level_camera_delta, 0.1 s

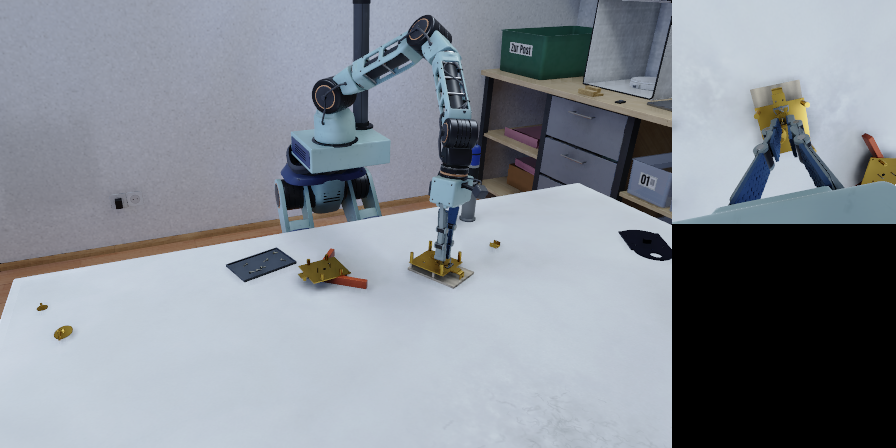R 250 607 1122, -8 99 -13, -62 -15 -77, 12. Base. Camera 663, 0 43 90, 100 1 0

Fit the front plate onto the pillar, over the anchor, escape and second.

R500491501500500500501
